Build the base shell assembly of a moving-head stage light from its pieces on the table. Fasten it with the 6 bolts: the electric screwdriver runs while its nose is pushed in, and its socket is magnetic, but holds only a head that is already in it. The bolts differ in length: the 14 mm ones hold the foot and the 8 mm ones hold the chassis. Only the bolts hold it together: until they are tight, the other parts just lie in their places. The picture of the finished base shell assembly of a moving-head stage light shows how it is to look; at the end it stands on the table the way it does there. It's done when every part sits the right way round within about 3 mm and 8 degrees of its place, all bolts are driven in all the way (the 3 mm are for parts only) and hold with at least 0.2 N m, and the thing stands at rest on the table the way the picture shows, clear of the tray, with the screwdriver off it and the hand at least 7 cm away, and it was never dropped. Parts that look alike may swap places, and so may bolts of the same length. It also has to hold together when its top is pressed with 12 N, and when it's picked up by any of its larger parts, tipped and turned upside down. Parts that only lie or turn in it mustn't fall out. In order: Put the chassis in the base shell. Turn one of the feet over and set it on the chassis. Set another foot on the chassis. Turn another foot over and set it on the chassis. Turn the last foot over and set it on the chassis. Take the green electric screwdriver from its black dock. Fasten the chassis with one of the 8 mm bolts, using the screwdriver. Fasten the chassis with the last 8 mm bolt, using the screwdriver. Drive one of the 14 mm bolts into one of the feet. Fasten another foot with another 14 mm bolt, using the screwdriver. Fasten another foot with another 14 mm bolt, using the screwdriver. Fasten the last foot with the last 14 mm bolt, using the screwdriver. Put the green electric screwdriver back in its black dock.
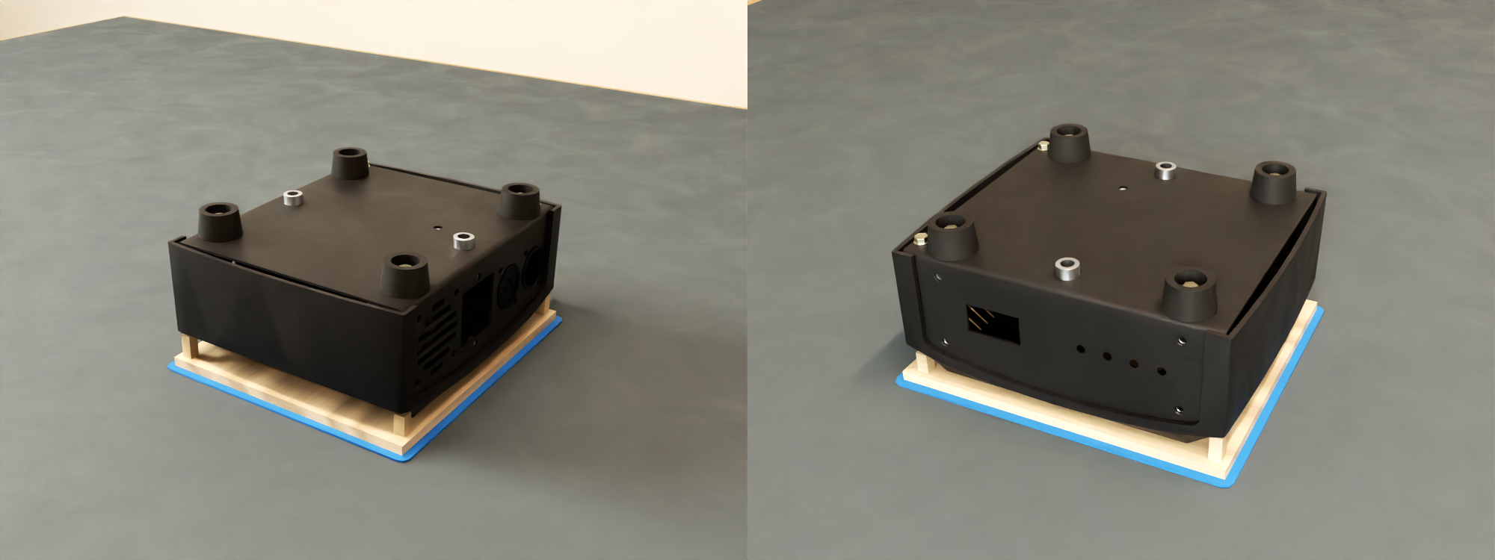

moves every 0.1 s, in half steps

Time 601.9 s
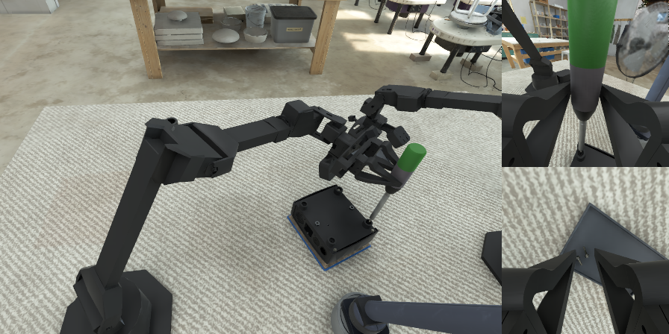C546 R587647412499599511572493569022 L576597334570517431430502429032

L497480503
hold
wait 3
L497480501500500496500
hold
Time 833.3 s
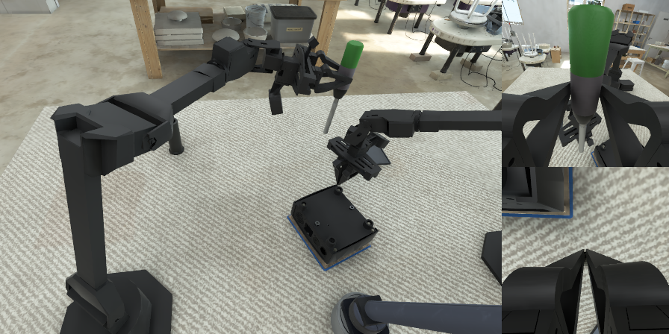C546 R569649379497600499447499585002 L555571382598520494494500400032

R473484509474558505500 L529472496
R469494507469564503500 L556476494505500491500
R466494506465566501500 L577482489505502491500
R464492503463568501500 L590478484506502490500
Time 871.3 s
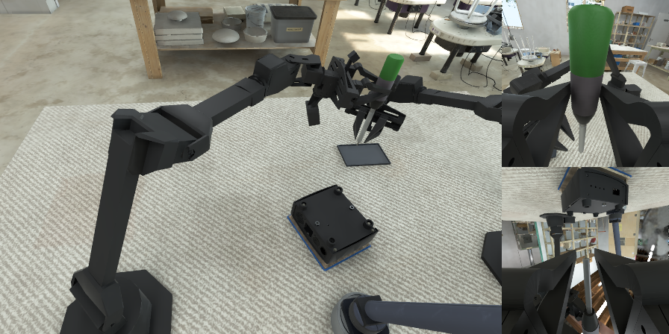C546 R574616384451525416585495448022 L576576380598517494494503400032

R502486507 L495462490505502493500
R507482516500500504500 L488448480505504491500
R516478530498500506500 L479440466508510490500
R530472555495502507500 L471444448505518491500
R542468574493502508500 L463444430506526490500
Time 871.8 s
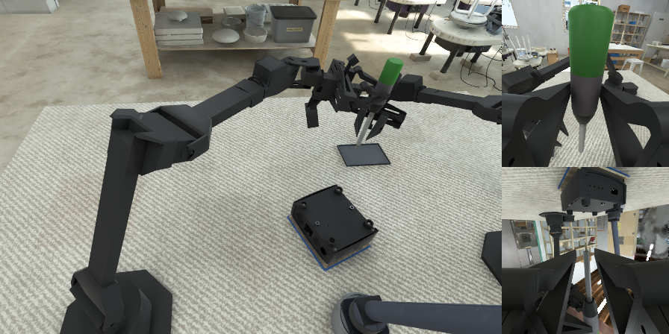C546 R576615386451523416586495449022 L575577377598518490489503401032

R550466586490504509500 L456452414506532490500
R549468583492504510500 L453462405504536491500
R539472566495502509500 L453466396504540491500
R524476544 L453468394504540491500
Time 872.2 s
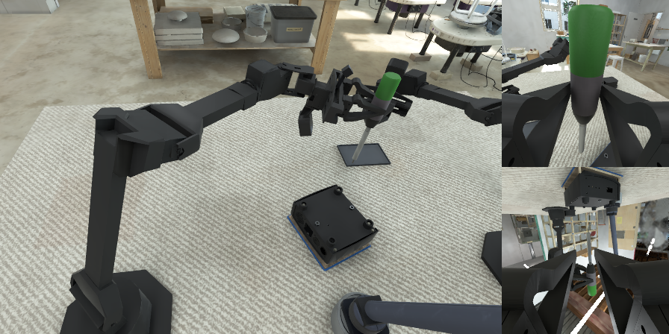C546 R583613398449517416585494447022 L571579367595518474473503404032

R511480521 L451470393504542491500
L453472394503542493500
L454474392503542493500
L454476392505542493500
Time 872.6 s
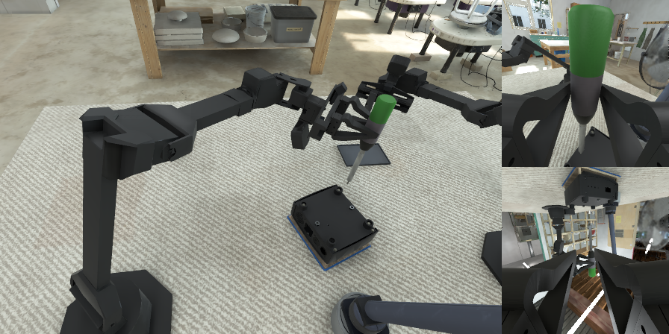C546 R585612402449516415585494448022 L563582350585517451450502414032

L453478394505542491500
L455480395505542491500
L454482396503542493500
L457484402503540493500
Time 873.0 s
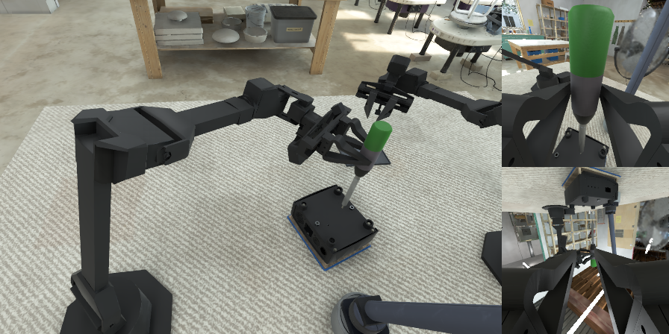C546 R585612402449516415585494448022 L558585337574517435433502425032

R499486502501500503500 L459488411503536493500
L466494427503528493500
L475508447501520496500
L484512468499512497500
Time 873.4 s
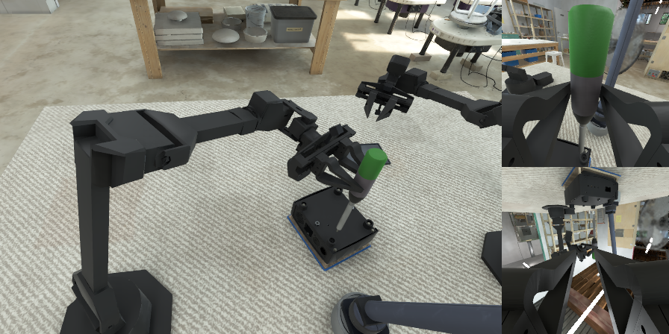C546 R585612402449515415585494448022 L553589324560516422421501439032

L491508484
L497502492
hold
hold
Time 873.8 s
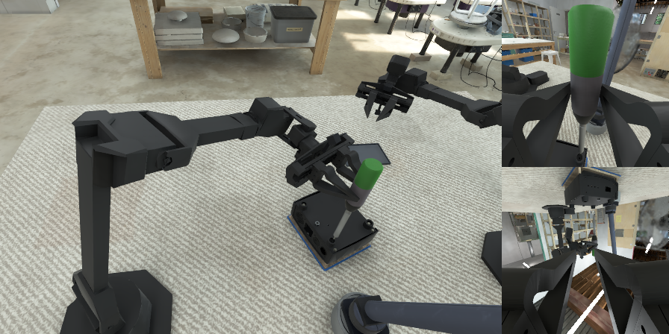C546 R585612402449515415585494448022 L551593322557516420418501442032

hold
hold
hold
hold
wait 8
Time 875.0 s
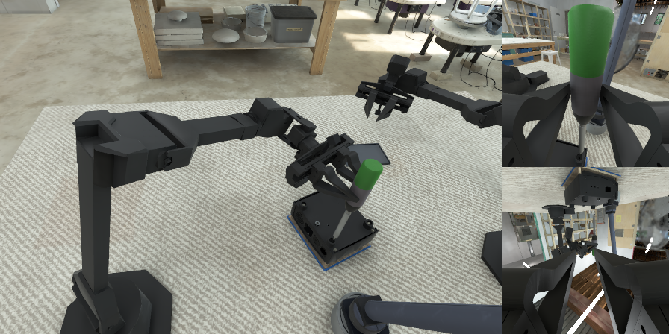C546 R585612402449515415585494448022 L551593322557516420418501442032

hold
L501488498501500496500
hold
hold
L501488498
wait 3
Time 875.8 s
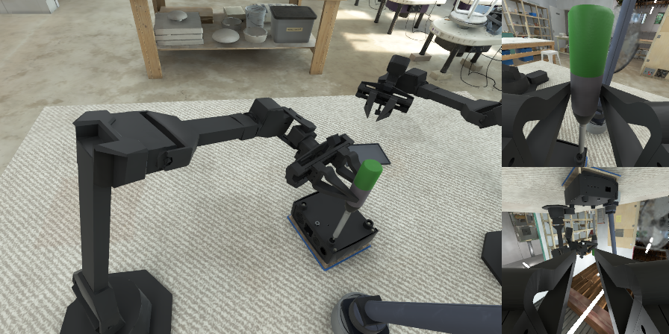C546 R585612402449515415585494448022 L551593322557516420418501442032

hold
hold
hold
hold
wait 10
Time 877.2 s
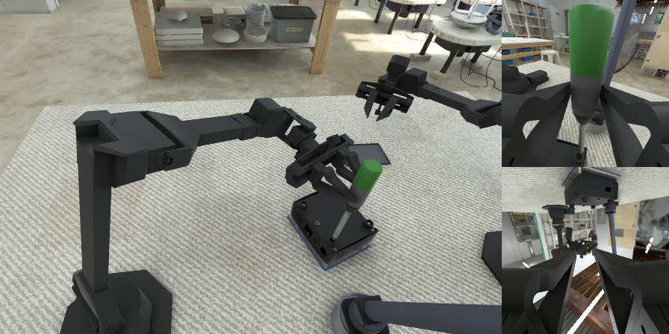C546 R585612402449515415585494448022 L551593322557516420418501442032

hold
hold
hold
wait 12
L500490500
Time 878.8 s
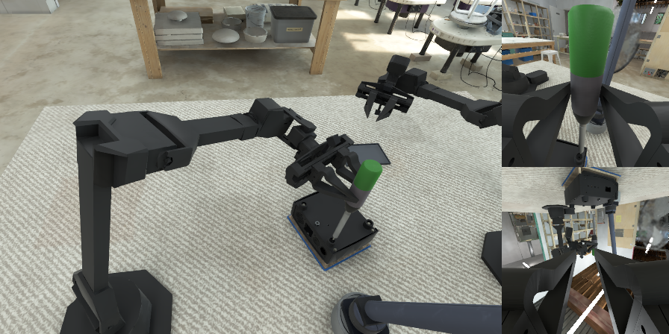C546 R585612402449515415585494448022 L551593322557516420418501442032

L499494502
L499500504
L499504504
L499506504
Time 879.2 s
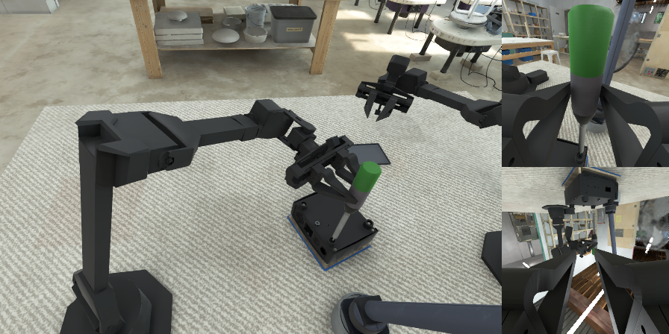C546 R585612402449515415585494448022 L551594322557516419418501443032

L499504504
L499502504
L501496503500498496500
L506488502
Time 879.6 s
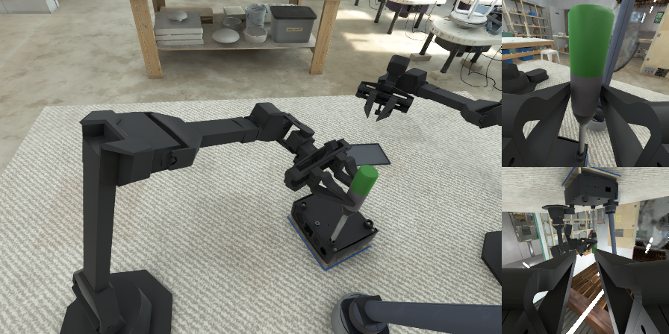C546 R585612402449515415585494448022 L551597322557516419418501443032

L507484503500498494500
L504482506
L500478504
L496470500503500493500
L493466497
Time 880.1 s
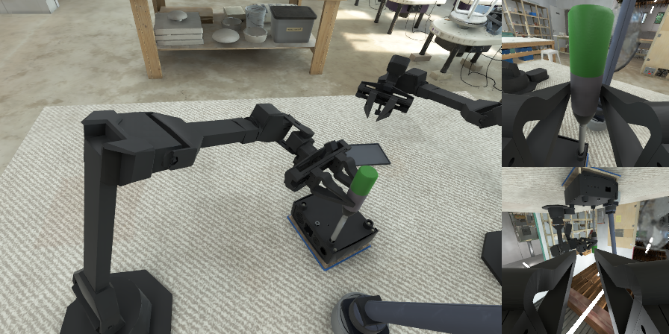C546 R585612402449515415585494448022 L551597322557516419418501442032

L493466495
L498470495
L503478499
L504484501
L504484506
L502486505502498494500
L499488502501498496500
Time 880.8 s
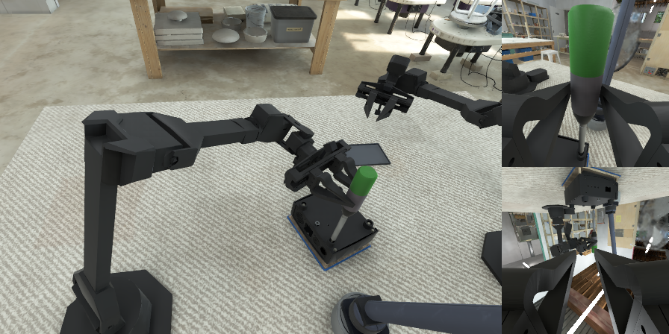C546 R585612402449515415585494448022 L551597322557516419418502443032

L498488499501500498500
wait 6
L498480499501500496500
L500464500503498493500
L500456500505498491500
L501452498
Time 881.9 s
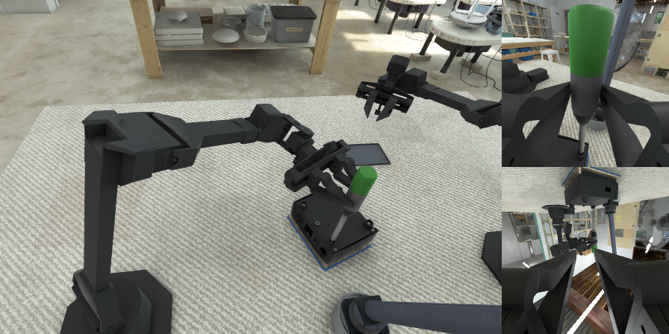C546 R585612402449515415585494448022 L551597322557516419418502442032

L501460496504498491500
L503474497500500494500
L503486499
L500488500500500496500
L498484499500500494500
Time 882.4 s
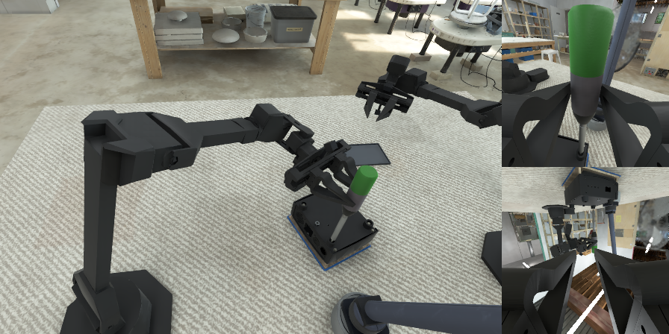C546 R585612402449515415585494448022 L551597322557516420418501442032

L493472497503500493500
L492464493
L495462492504500491500
L498464493
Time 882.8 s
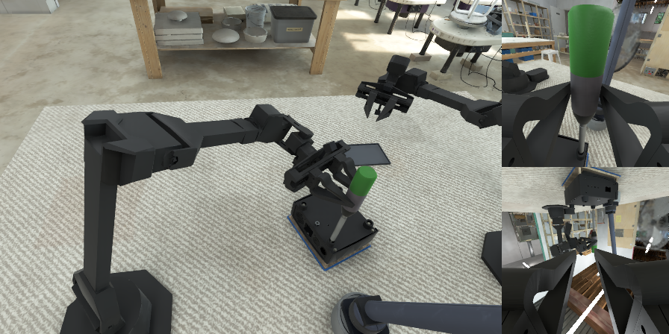C546 R585612402449515415585494448022 L551597322557516420418501442032

L505474498503500493500
L506480502502500494500
L505480504
L500478504
L496474499
L493474495
L497486497501500496500
L499494497499500497500
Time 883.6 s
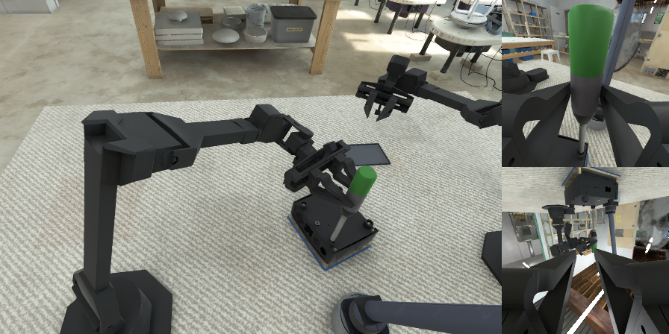C546 R585612402449515415585494448022 L551598322557516419418501442032

L501492498
hold
hold
hold
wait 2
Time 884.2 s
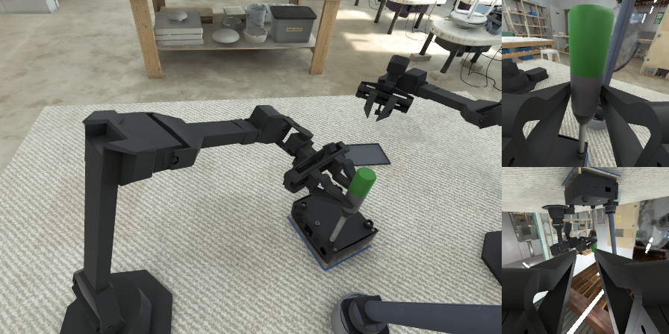C546 R585612402449515415585494448022 L551598322557516419418501443032

L499484497501500496500
L498474495503500493500
hold
L499486497500498494500
L501494498500498496500
L501496498499498497500
L502496501
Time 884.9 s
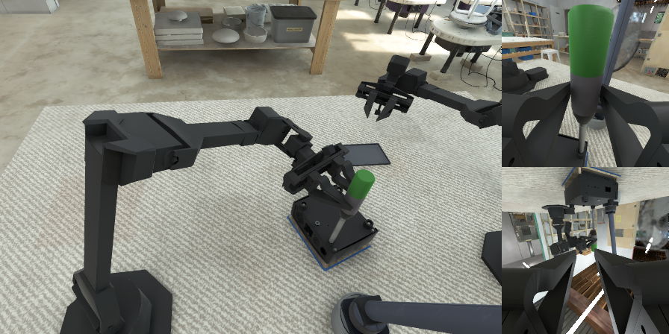C546 R585612402449515415585494448022 L551599322557516419418501442032

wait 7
L502492501501500496500
L508488501502500494500
L509486504504500495500
L506486507
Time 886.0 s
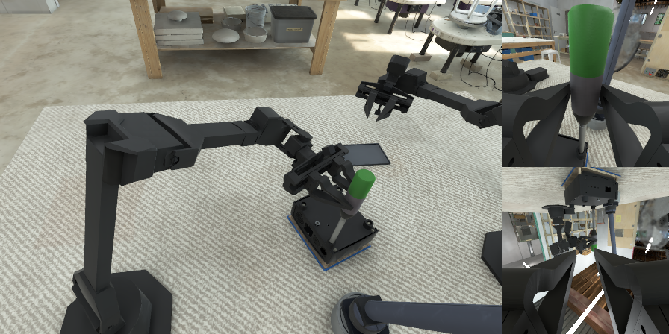C546 R585612402449515415585494448022 L551599322557515420418501442032

L500484504503500497500
L494476500
L491472495504500495500
L491470490
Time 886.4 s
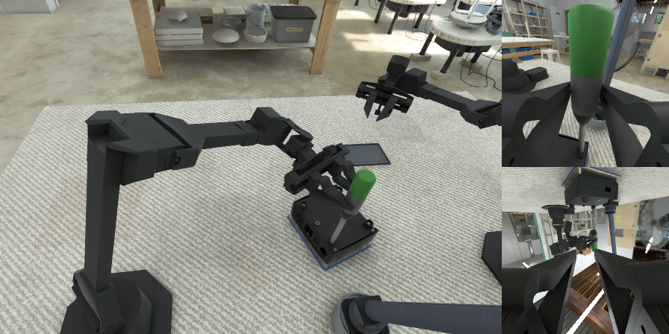C546 R585612402449515415585494448022 L551599322557516419418501442032

R500484500 L494470489
L499472491502500494500
L504476495
L507480498
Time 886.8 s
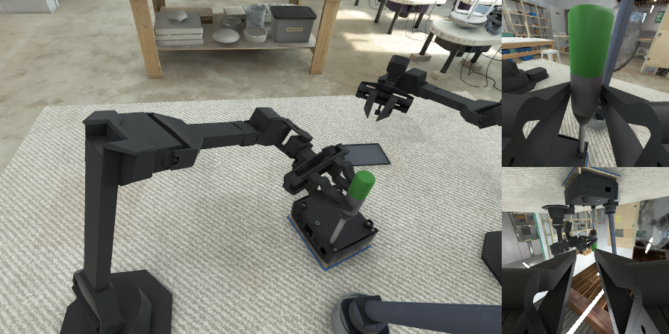C546 R585612402449515415585494448022 L551599322557516419418502442032

L509482504
L506484507
L502482507501500496500
L495476502
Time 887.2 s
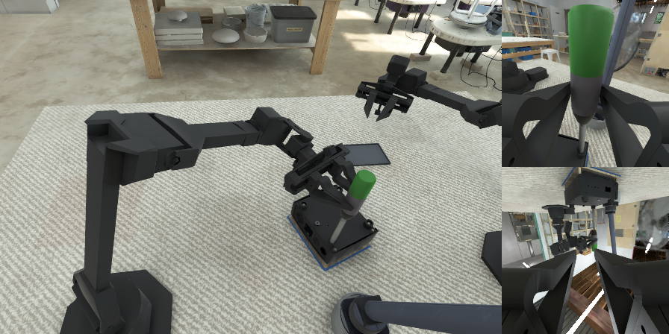C546 R585612402449515415585494448022 L551599322557516419418501443032

L492472499
L493470497
L494470493
L495470492
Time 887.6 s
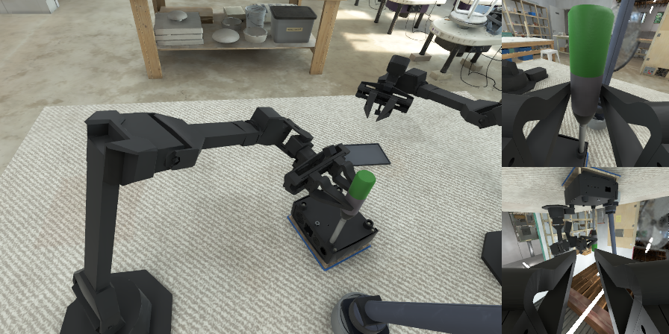C546 R585612402449515415585494448022 L551599322557516419418501443032

L498472493503500493500
L503476497502500494500
L506480502
L505484504501498496500
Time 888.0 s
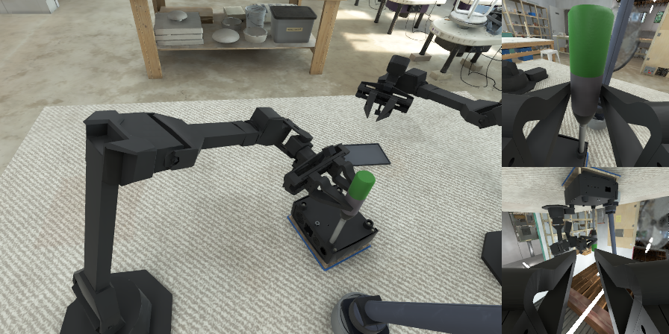C546 R585612402449515415585494448022 L551599322557516419418502443032

L504484506
hold
hold
hold
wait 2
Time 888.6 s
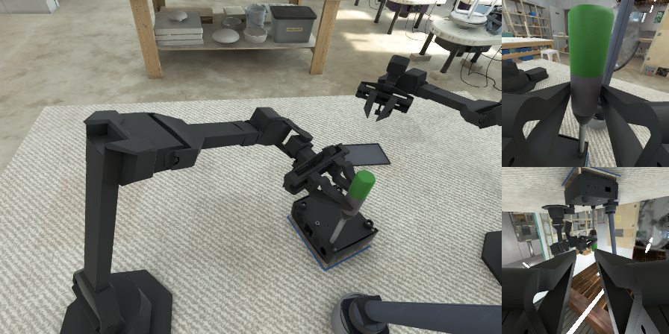C546 R585612402449515415585494448022 L551599322557516419418502443032

hold
L502488505
L501494503501500498500
L501500503500500500500
L499508502499500502500
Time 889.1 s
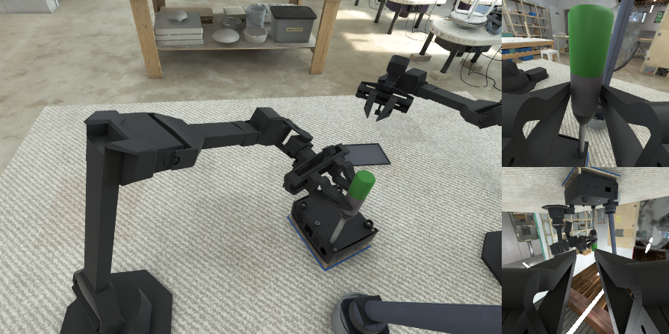C546 R585612402449515415585494448022 L551599322557516419418502443032

L497514501499500504500
L497518501
L496520500500500506500
L496522500
